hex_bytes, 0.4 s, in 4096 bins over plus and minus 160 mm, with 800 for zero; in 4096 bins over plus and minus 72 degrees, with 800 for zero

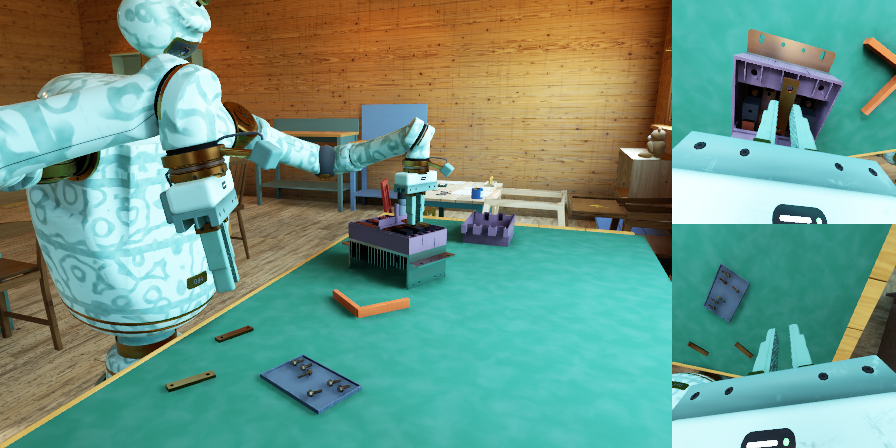R -132 193 547, 18 98 1, 2 1 -100, 17. L 198 283 1228, 0 100 -1, -77 -1 -64, 17. Base. Camera 445, 0 23 97, 100 1 0

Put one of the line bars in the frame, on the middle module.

800800800800800800D977FF7FF82B8007FF80EFFC800800800
